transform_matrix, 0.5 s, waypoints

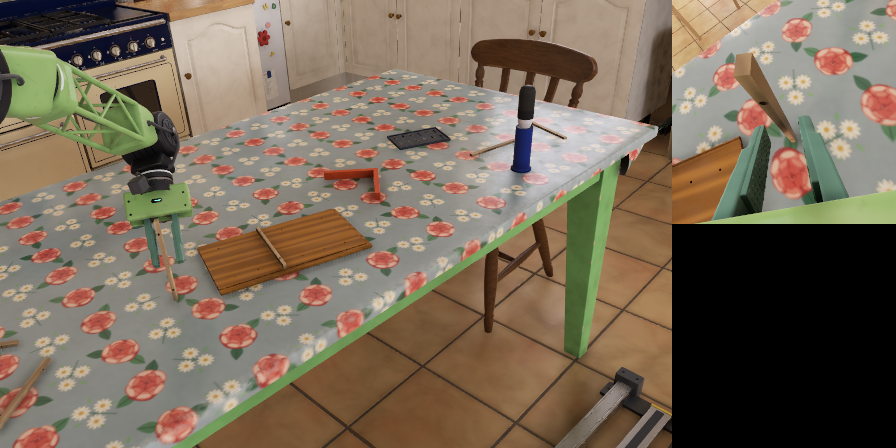R 953 23 72, -60 -37 -71, -53 85 0, 30. Base. Camera 230 -563 633, 81 30 -50, 31 -95 -7
matrix: -0.601 -0.533 -0.596 0.953 -0.379 0.846 -0.374 0.023 0.704 0.001 -0.711 0.072; gripper: 0.030
base: 0.000 0.000 0.000

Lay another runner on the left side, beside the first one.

matrix: -0.650 -0.392 -0.652 0.953 -0.277 0.920 -0.277 0.023 0.708 0.001 -0.706 0.072
